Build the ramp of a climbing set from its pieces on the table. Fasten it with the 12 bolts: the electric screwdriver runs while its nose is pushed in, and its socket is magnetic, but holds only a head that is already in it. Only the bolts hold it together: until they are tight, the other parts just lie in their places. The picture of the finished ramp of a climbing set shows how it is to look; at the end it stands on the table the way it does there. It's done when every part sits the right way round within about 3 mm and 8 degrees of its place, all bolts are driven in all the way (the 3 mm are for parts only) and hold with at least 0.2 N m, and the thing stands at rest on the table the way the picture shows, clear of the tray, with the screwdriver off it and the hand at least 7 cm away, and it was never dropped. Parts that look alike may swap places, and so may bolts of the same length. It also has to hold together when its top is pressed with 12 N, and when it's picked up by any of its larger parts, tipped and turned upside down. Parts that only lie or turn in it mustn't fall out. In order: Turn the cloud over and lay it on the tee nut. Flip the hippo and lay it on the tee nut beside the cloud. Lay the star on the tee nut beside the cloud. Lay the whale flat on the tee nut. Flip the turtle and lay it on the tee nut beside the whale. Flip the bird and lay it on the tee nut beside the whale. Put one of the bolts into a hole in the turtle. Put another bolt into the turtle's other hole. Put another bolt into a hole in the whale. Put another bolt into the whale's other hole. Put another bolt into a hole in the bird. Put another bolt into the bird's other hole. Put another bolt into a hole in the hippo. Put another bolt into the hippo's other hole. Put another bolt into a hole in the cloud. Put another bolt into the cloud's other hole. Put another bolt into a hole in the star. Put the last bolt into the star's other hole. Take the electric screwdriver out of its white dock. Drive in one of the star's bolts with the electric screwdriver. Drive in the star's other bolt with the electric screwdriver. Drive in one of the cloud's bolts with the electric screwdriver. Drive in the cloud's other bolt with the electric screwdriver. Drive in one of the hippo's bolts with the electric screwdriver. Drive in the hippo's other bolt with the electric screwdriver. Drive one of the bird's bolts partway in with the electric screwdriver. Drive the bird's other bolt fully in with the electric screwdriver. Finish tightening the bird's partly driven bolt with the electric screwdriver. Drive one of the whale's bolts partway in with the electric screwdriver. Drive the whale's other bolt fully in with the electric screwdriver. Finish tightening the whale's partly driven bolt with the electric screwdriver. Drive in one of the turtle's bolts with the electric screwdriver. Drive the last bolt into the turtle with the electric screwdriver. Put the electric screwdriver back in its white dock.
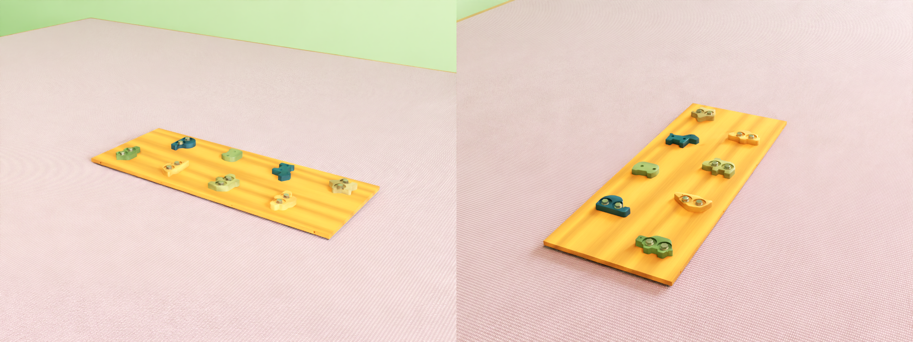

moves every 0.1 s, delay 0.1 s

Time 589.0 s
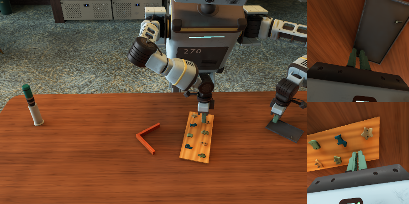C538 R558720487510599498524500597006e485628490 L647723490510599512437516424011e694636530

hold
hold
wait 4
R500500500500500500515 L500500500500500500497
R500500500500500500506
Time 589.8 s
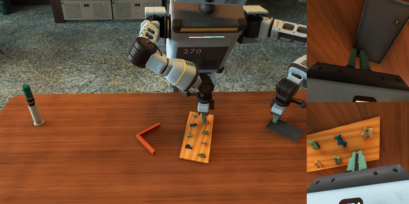C538 R558721487510599498524500597006e485628490 L647723490510599512437516424011e694636530

L500501500500500500497
hold
hold
hold
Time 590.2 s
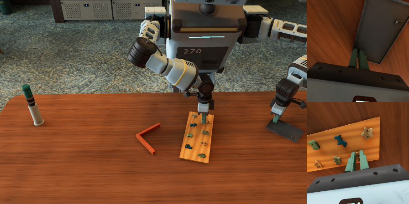C538 R558721487510599498524500597012e485628490 L647723490510599512437516424006e694636530

hold
hold
hold
hold
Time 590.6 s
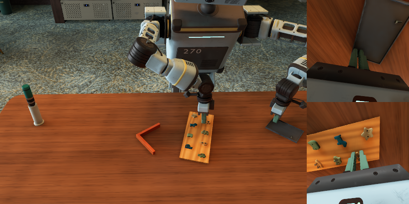C538 R558721487510599498524500597012e485628490 L647723490510599512437516424006e694636530

R500499500
R500496500
R500495500e501493501
R500496500
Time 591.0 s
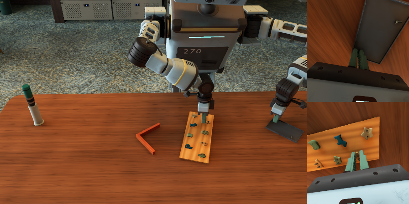C538 R558720487510599498524500597012e485628490 L647723490510599512437516424006e694636530

R500497499
hold
hold
hold
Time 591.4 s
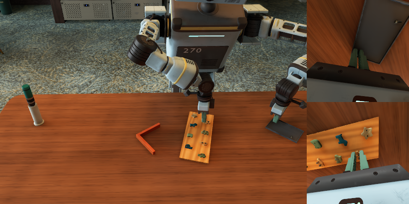C538 R558718486510599498524500597012e485626490 L647723490510599512437516424006e693635529

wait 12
R500492501 L501500500
R500480501 L501499500
R500479500 L502498498498500502500
L503497496495500504500
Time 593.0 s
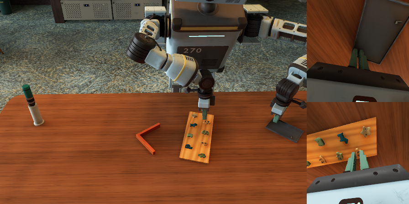C538 R558714487510599498524500597012e484624491 L647723490510599512437516424006e693635530

L504498494494500505500
R500500500 L504500492493500506500
L503502493494500505500
L501503496496500503500
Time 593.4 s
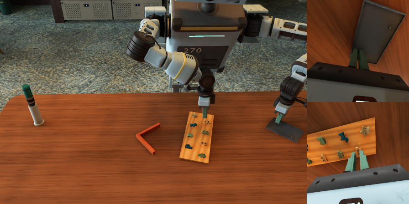C538 R558712487510599498524500597012e483622491 L649722487503600504436505423006e697635535

L500502497
L500502499499500500505
hold
hold
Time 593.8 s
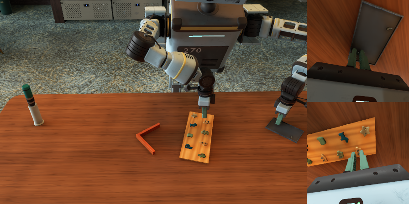C538 R558712487510599498524500597012e483622491 L649723486500600500436500423011e697636537

L500499500
L500497500
L498493502501500502500
L495490504503500504503
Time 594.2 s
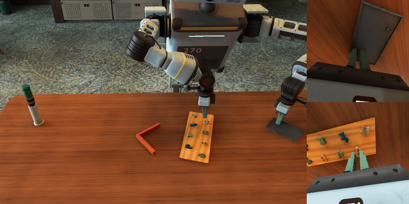C538 R558712487510599498524500597012e483622491 L649722486500600500436500423011e698636537

L494489505504500504500
L494490505503500504495
L496494504502500503500
hold
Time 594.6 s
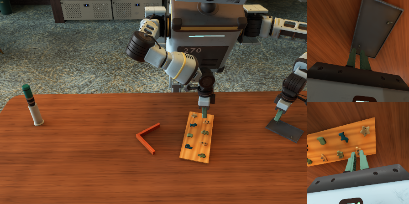C538 R558712487510599498524500597012e483622491 L646718488494600504436499423008e698635539

L500500500
hold
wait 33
L500500500500500500503
L500502500500499500500
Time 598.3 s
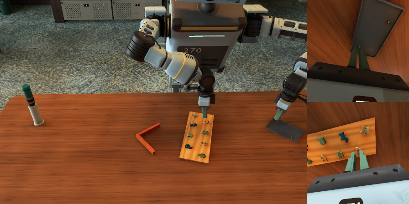C538 R558712487510599498524500597012e483622491 L646718488494600505436500423008e698635539

L499505499501497500500
L499509498501494500500
L499511498500492500500
L499509499499494500500
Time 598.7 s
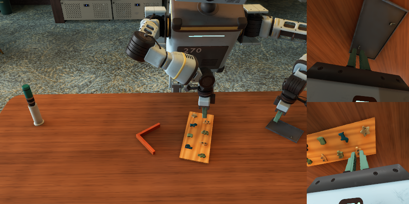C538 R558712487510599498524500597012e483622491 L646720488493600505441500419011e698636538

L499507500500497500500
L500504500
L500502499
hold
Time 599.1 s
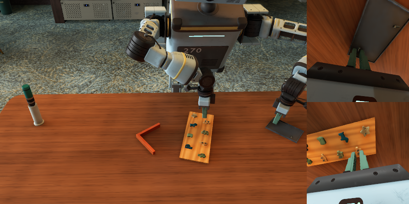C538 R558712487510599498524500597012e483622491 L646723488493600505445500417011e697637537

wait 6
L500500500500500500497
hold
hold
L500500500500500500497
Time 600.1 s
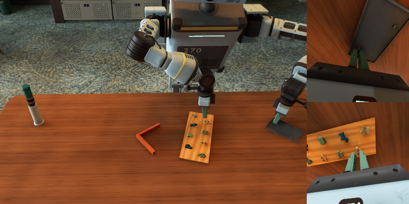C538 R558712487510599498524500597012e483622491 L646723488493600505445500417006e697637537

hold
hold
hold
hold
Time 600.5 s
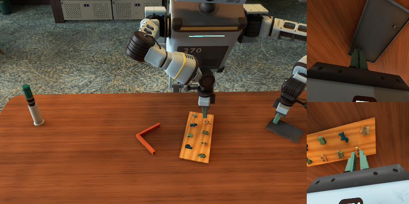C538 R558712487510599498524500597012e483622491 L646723488493600505445500417002e697637537

L500500500500500500507
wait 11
L500499500500500500490
R500499499500500499500 L500495500
R499498498500499498500 L499490500
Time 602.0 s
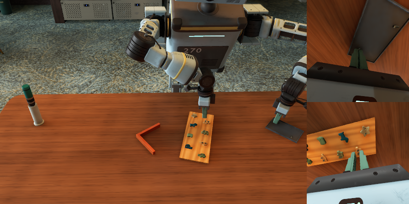C538 R558712487510599498524500597012e483622491 L646723488493600505445500417002e697637537

R498497496500498497500 L497485500499503501500
R497497495500498497500 L493483499499507503500e501492501
R497496495500498496500e489500502 L486486497499513504500
R497496495500497496500 L480491495498519506500
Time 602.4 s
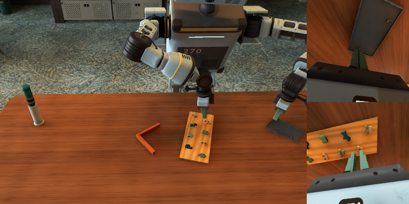C538 R557711485515599498521499598012e480623492 L644717487491599504439498421002e698635538

R498494494499497495500 L475494493496524507500
R497497496500498495500 L474499494495525508500
R497495495500498496500 L473498493495526508500
R497495494500497496500 L473497493494526508500
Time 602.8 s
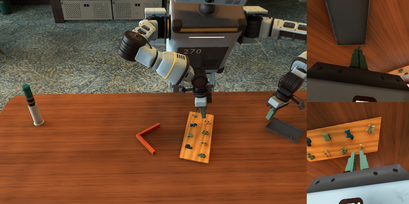C538 R556708483522598498518498598012e475623493 L633714485482598504416486448002e696634534

R497495494500497495500 L474497493493525508500
R497495495500498495500 L474497494492525508500
R497495495500498495500 L474496494492525507500
R497495495500497495500 L474496494491526507500
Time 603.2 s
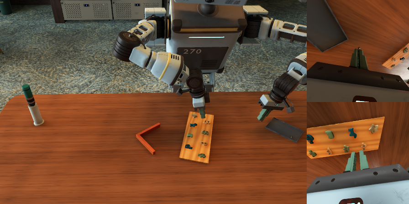C538 R554706480528596499513497599012e469624495 L621713482472596502405472486002e693635529

R497495494499498496500 L474496494491525507500
R497495494499498496500 L475497493490524508500e492502490
R497495495500497495500 L474497493489525508500
R497495495500497495500 L473496494489524507500
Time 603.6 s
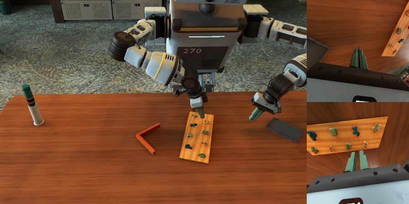C538 R553704478535594499509498600012e464625496 L610711479462592501411463526002e689637524

R496496495499498496500 L473497495488524507500
R497494494499498496500 L473496494487524507500
R498494495500498495500 L474496494487523507500
R498495495500498495500 L474496494487522507500
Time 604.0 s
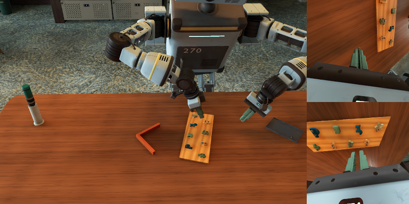C538 R552702476540592499506498600012e460626498 L599710477454589501428462559002e685639519

R497496495499498495500 L473496493485522507500e490505490
R497495495499498495500 L473497493485523507500
R497494494499497496500 L474496493484522507500
R498495494499497496500 L475496495484521506500
